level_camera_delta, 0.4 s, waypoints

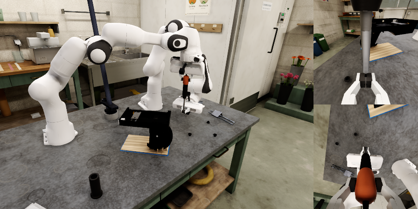R 179 307 1069, 0 100 -1, -91 0 42, 34. L 184 523 1077, -48 15 -86, -87 0 49, 2. Camera 649, 1 41 91, 100 -2 0

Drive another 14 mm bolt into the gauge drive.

R500500500500475500466 L500500500500500500498
